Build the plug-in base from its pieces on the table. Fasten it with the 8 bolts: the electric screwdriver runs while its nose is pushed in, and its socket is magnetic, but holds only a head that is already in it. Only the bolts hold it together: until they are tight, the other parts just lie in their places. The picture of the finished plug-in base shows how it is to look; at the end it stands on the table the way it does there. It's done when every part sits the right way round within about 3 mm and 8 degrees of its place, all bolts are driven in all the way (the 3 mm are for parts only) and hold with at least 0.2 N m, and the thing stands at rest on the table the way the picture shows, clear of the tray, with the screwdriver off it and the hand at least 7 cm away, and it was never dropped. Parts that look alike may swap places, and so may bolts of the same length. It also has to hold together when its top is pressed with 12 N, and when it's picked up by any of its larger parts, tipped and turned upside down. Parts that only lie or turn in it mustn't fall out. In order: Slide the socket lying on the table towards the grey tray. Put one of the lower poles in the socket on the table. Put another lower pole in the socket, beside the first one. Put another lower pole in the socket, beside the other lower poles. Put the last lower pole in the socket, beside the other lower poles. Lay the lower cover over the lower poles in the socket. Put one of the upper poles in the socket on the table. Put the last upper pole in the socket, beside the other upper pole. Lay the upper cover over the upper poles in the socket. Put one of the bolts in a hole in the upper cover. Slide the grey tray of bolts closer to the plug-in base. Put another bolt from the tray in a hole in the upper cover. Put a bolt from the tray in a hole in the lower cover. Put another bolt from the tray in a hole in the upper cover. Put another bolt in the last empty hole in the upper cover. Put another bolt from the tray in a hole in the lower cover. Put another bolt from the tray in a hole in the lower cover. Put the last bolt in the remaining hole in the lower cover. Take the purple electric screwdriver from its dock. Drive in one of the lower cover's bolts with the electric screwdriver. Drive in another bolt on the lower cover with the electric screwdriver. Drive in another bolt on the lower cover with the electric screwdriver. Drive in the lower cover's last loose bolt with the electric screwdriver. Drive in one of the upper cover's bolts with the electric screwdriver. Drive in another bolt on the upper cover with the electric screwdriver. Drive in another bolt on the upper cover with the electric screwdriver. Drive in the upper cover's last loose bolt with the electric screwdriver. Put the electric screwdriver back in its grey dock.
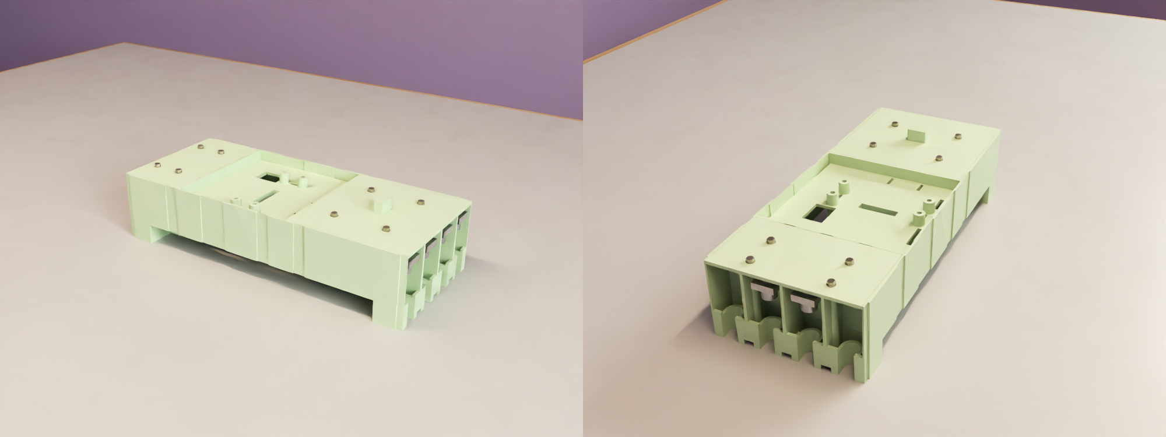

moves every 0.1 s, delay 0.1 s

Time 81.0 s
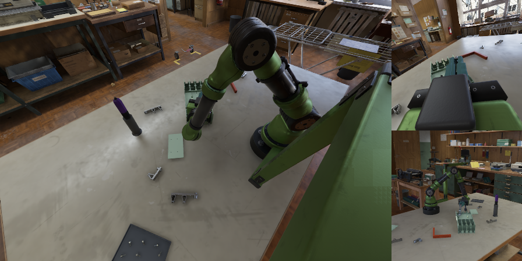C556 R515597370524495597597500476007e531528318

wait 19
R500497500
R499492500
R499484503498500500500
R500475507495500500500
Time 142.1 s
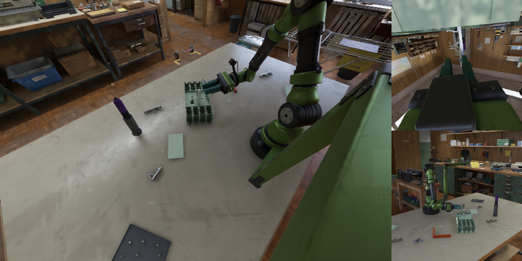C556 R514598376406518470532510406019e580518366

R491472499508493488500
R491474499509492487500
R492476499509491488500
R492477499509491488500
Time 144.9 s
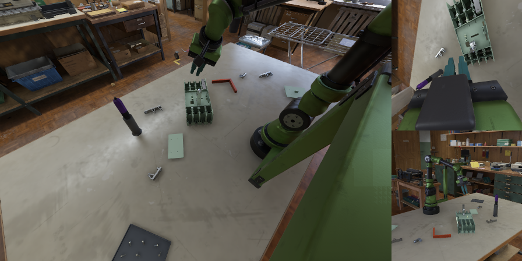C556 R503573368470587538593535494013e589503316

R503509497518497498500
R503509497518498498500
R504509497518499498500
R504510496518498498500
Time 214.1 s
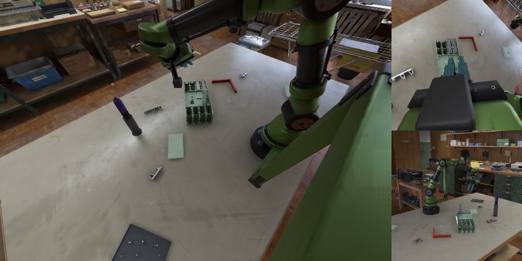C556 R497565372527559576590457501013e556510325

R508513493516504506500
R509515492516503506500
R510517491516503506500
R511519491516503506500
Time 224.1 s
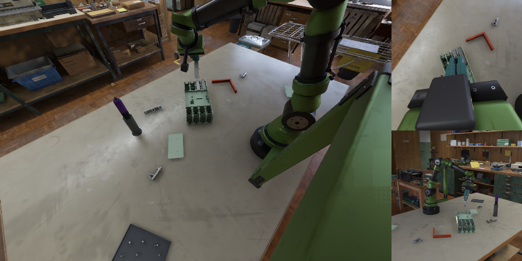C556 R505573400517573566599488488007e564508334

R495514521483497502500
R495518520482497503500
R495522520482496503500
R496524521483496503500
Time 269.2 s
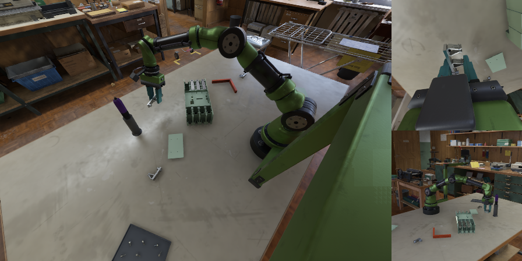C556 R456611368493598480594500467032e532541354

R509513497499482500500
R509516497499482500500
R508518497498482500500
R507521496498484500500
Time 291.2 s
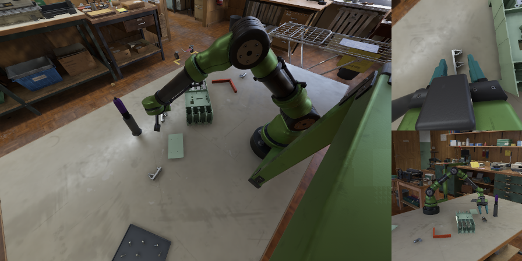C556 R462618365488572568598500518052e530529321

R499519505
R499521505
R500520504
R500516502
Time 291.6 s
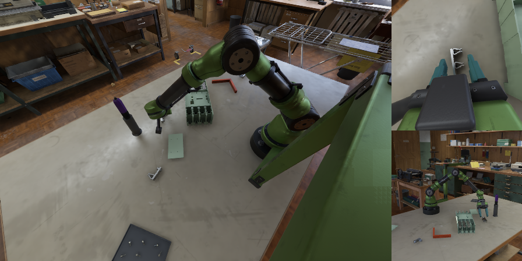C556 R462626367488572568598500518052e527533321

R500512501
R501508500
R501504500
hold
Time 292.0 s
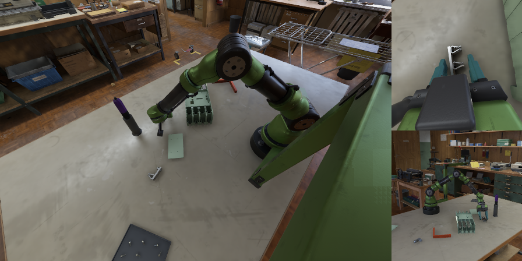C556 R462631368488572568598500518052e525536321

hold
R500500500500500500460
R500500500500500500460
R500500500500500500460
R500500500500500500460
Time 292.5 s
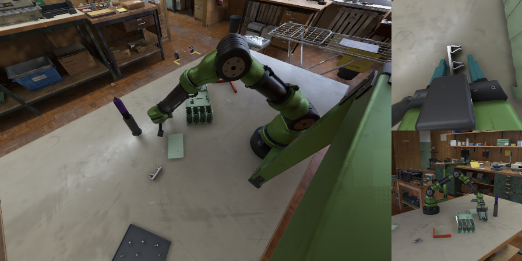C556 R462632368488572568598500518045e525537321

R500500500500500500467
hold
hold
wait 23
R500497500
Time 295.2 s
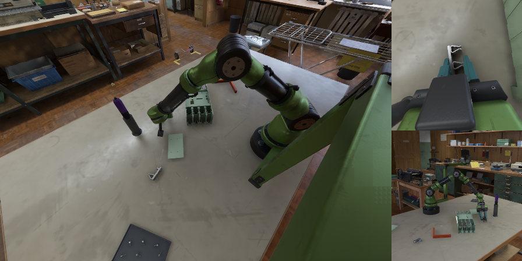C556 R462631368488572568598500518032e525537321

R499493500
R499485500499500499500
R501479500499499498500
R503477502497498496500
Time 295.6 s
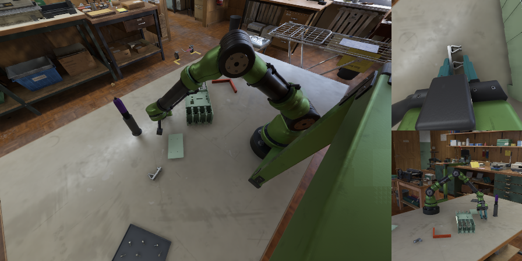C556 R462627368488573568598499518032e526535322

R505478503495496492500
R507480503493495489500
R508483503492494488500
R508485504491493488500
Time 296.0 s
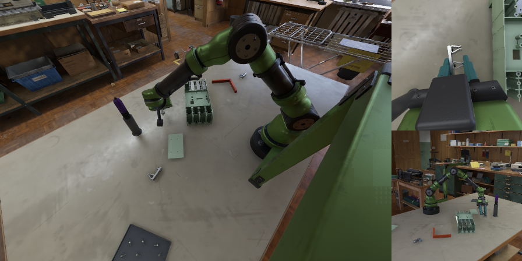C556 R464618369494579561596488525032e531529326

R508486503490492488500
R509487503490492487500
R509488503490492488500
R509488503490492488500
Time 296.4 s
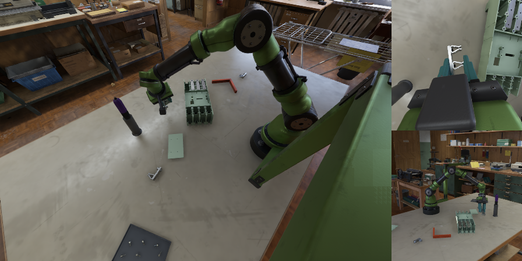C556 R468612370503588548589476539032e535526332

R510488503490492488500
R510489503490492489500
R510489504490492489500
R511489503489492489500
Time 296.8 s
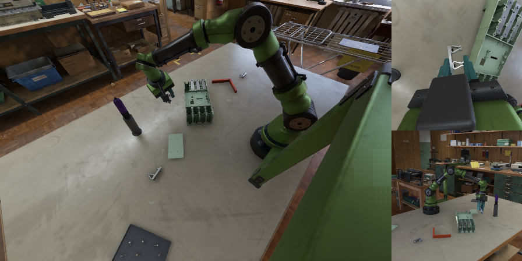C556 R472607371513593535579469553032e536526337

R512489503489492490500
R512489503489492491500
R512490502489492490500
R514491502489492490500
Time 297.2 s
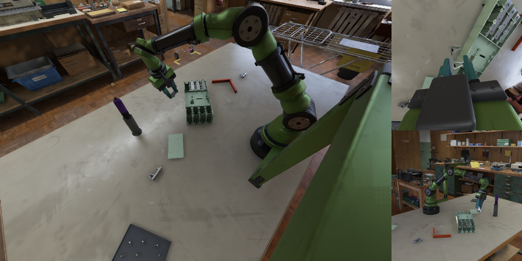C556 R477602373524595521566468568032e536527341

R515492502489492490500
R516492503488493490500
R518493502488493490500
R520494502488493491500
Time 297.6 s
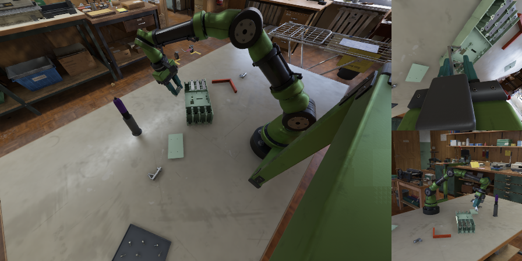C556 R484599374537593508553472580032e536530345

R521494503488493491500
R523496502488493490500
R525498502489493489500
R528500501489493489500
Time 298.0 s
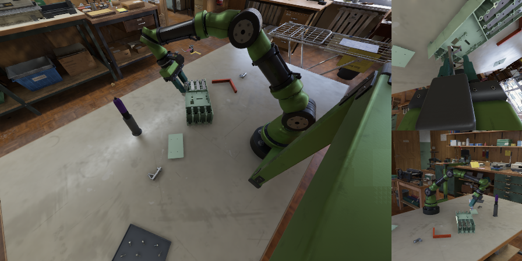C556 R494597375549587496541481589032e536531348

R531502500489494489500
R534505500490495489500e507498508
R535509500491495488500
R528513499492496490500
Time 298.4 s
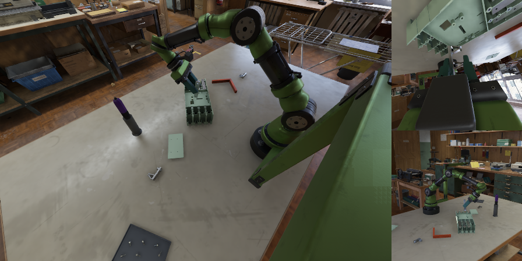C556 R508598375564576489530489595032e538530350

R519517498494497493500
R511515498
R504511499499499499500
R500506500
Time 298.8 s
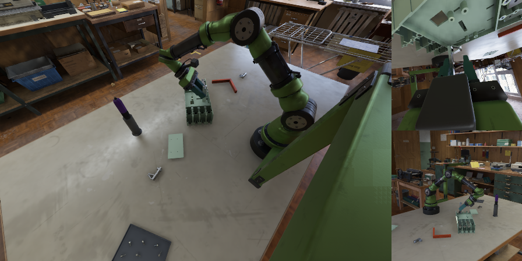C556 R516605374570570486525494597032e539531352

R500502500
hold
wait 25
R500500500
R501502500
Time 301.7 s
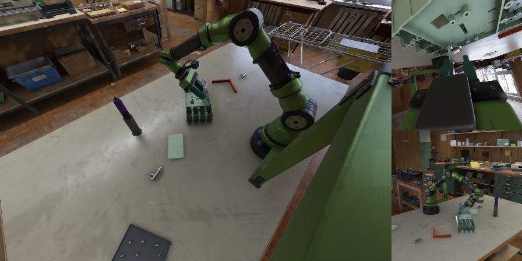C556 R516606374571569486525494597032e538532353

R501504501500501500500
R501505501
R501505501
R501504500
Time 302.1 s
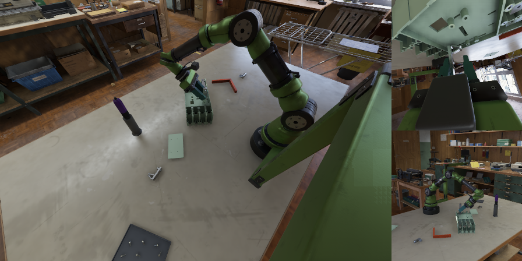C556 R516608374570569485526494596032e538532353

R500503500
R500503500499500501500
R500502500
R500501500500500500500
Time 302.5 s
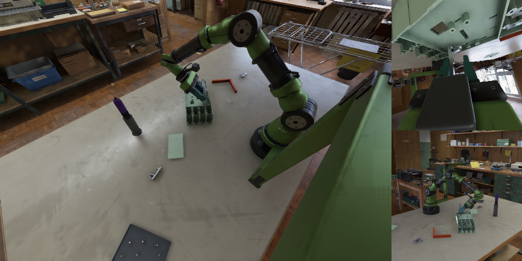C556 R516609375570570485526495596032e538533354

hold
R499501500
R499502501
R500500500
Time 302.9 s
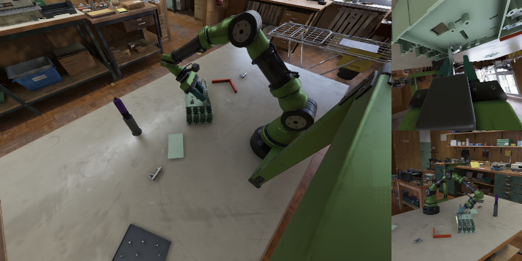C556 R516609375570569485526495596032e538533354

hold
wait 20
R500500500500500500520
hold
hold
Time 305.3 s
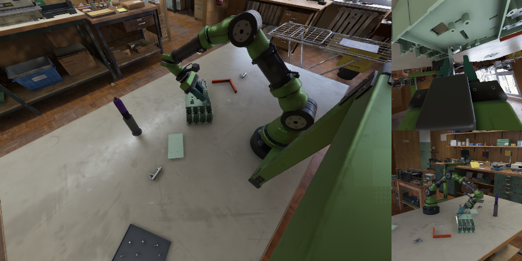C556 R516609375570570485526495596032e538533354

hold
hold
hold
hold
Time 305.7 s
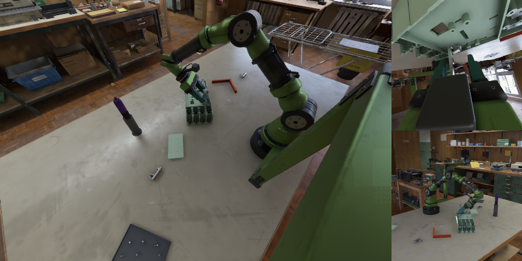C556 R516609375570570485526495596052e538533354

R498498501
R494495501
R490490502
R486486503500500500489
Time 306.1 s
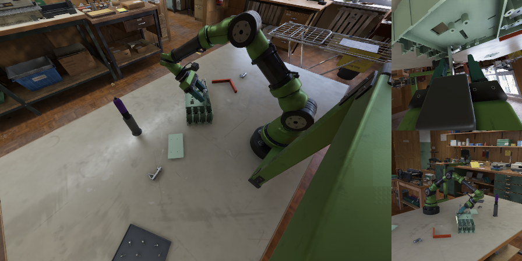C556 R515608375570570485526495596052e538533354

R485483503502501501500
R487480503504501501467
R490478503506502502500
R492477502507503503478
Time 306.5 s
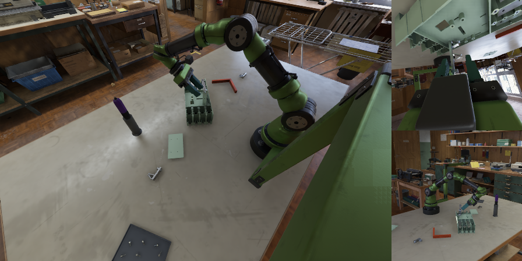C556 R509601376569571486527492596035e535534352

R493474502510504504500
R493472502512504505500
R492473502513505506500
R491474502514506507500
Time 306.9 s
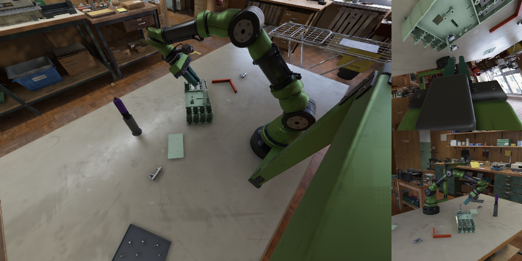C556 R506590377564577493533480592013e537529348

R490475501514506507500
R490476501514506507500
R491478501514506507500
R492479501514506507500
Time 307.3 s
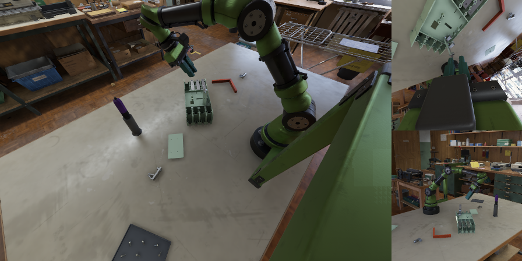C556 R501579378555583505544466583013e540524343

R492481501514506507500
R493483501513506507500
R493485500513506508500
R493486500514506508500
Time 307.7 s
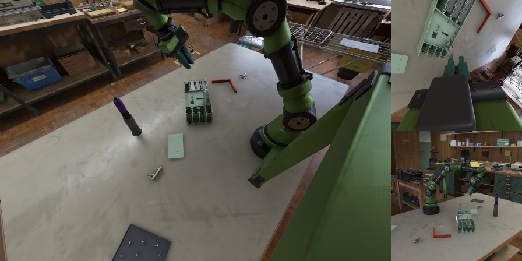C556 R498570378547586518556455570013e543520339

R494487499514506507500
R496489498514506507500
R497491498514506507500
R497492498513506507500
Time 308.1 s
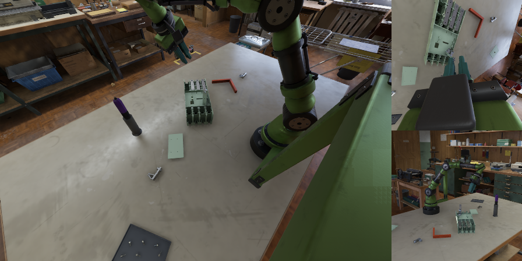C556 R495564378539586533567449554013e547517335

R497494497514505507500
R498495496514505507500
R500497496514505507500
R501499497514506507500
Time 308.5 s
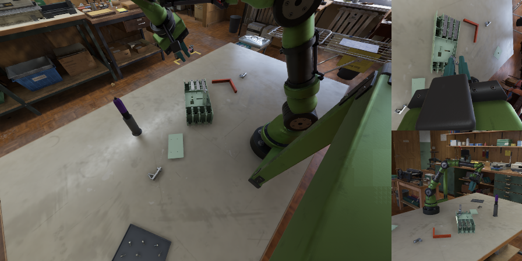C556 R494561376533582547577447537013e551514331

R501501496514506507500
R502502496515505507500
R504504495515504507500
R505506494515505507500
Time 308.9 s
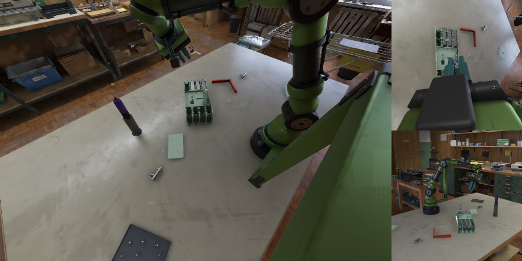C556 R495562375530573562584450519013e554511327

R505507494515505507500
R506509493515504506500
R506511492515504506500
R507512493515504507500
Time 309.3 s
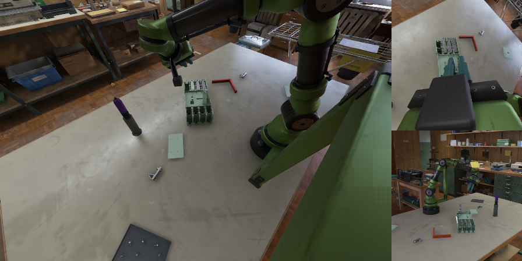C556 R497565372527560575590456502013e556510324

R508514493516504506500
R509515492516503506500e492504497
R510516492516503506500
R510517492516503506500
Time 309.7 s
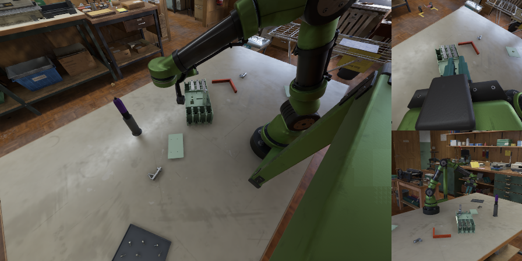C556 R501571369526543586593466488013e555511321

R510520491516502506500
R511522492516501506500
R512524492517501506500
R512526491517501506500
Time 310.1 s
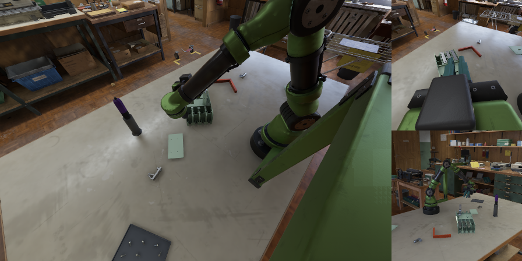C556 R505579365526523594596480479013e548514318

R511529491516500506500
R511531492515500506500
R511527496513500505500
R509520502509500503500
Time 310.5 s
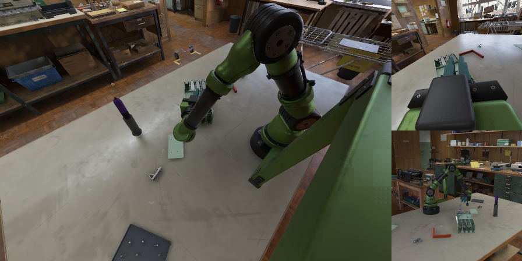C556 R510592361525501597597494475013e535525313

R506512506504500502500
R504504507501500501500
R502501505
hold
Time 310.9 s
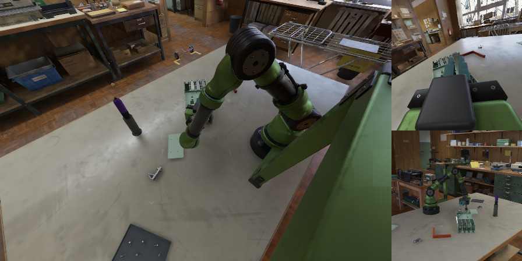C556 R513598363525493597597500475013e530530313

R500500500
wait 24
R500500501
R500500503
R501499505
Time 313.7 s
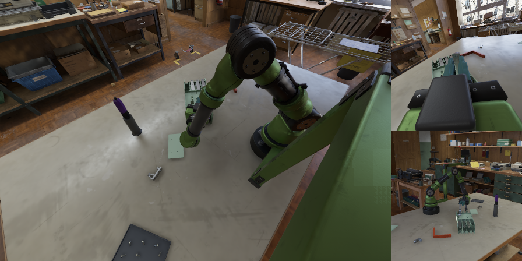C556 R514598364525494597597500475013e530530313

R502498508499499500500
R502498510
R502499509499500500500
R501500507
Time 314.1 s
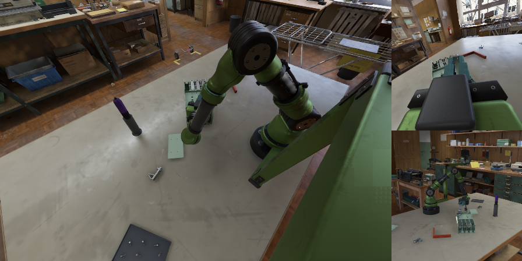C556 R514597367524495597597500476013e531529315

R501501505
R501501503
R501500502
hold
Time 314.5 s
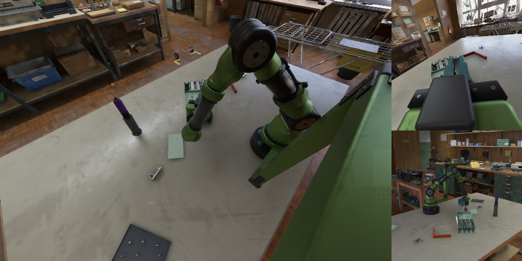C556 R515597369525495597597500475013e531529317

hold
R500500500500500500496
hold
hold
hold
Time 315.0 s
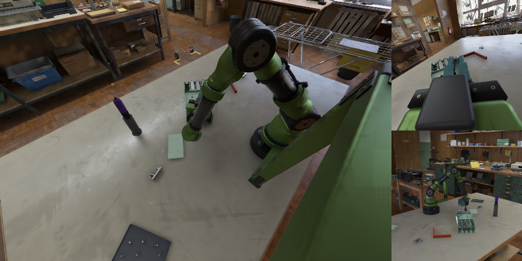C556 R515597370525495597597500475009e531529317

R500500500500500500492
hold
hold
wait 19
R500497500
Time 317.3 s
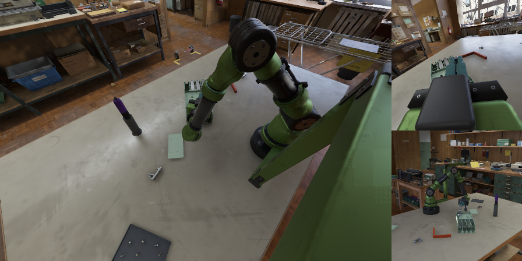C556 R515597370525495597597500475007e531529317

R500493500
R499485502498500501500
R498476506496500500500
R495471510492500500500
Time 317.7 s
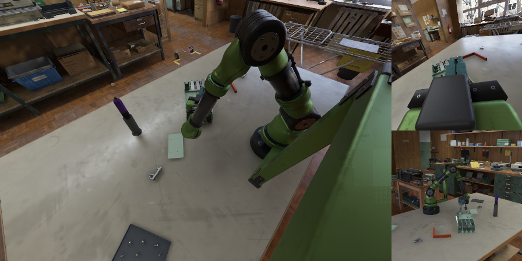C556 R514592370525498597597500475007e534526317

R493471515488500501500
R491473517485499501500
R491475519484499501500
R490479519484499501500
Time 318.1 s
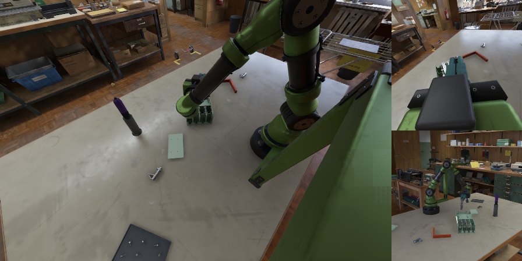C556 R511580377524517596597496476007e548514321

R490483519484499501500
R490487520483499501500
R491490520483498501500
R491492519484498501500
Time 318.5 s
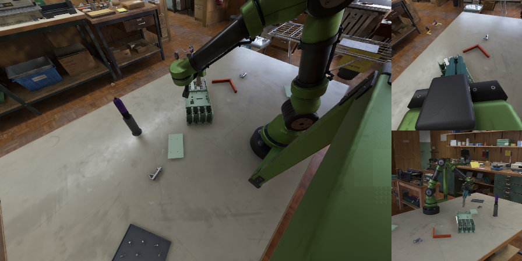C556 R507574386523541588597491479007e559509325

R490494519484498501500
R490497520483498501500
R491500519483498501500
R491503519484497502500
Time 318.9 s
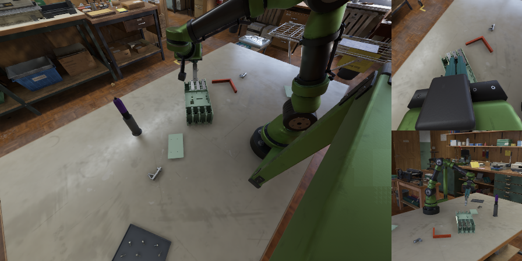C556 R503572394519563575598488485007e562508329

R491505520484497502500
R491508520484497502500
R492511520484497502500
R492513519484497502500
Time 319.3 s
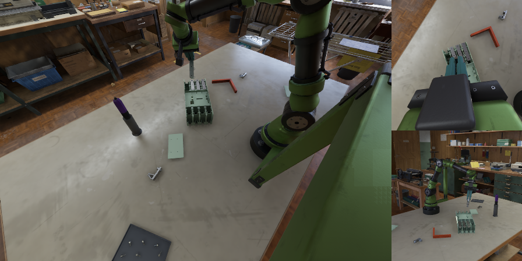C556 R499575403515580558599488492007e559510336

R492516518484497503500
R492519518484497503500
R492521518484497503500
R493524517483496503500
